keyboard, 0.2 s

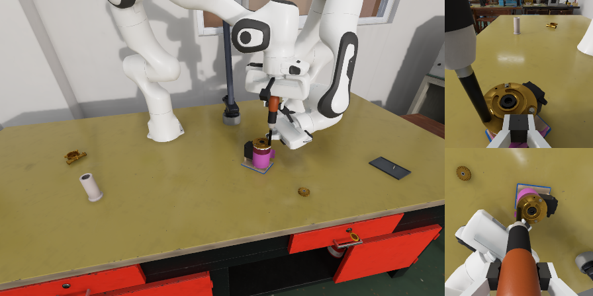R 159 291 677, 0 100 2, -87 -1 50, 34. L 166 439 715, -95 21 -23, -24 1 97, 0. Camera 563, -2 56 83, 100 4 0

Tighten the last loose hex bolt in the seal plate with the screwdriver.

R> x6 L> z2
